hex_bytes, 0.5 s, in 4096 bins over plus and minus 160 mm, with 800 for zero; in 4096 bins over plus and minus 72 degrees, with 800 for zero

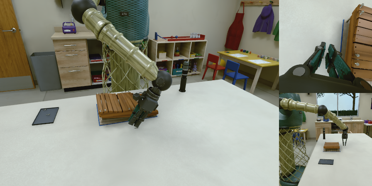R -15 472 649, -50 87 -7, -18 -2 98, 12. Base. Camera 517, 1 45 89, 100 -2 0

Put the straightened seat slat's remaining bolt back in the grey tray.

7658008267F19DD80DE59800800800
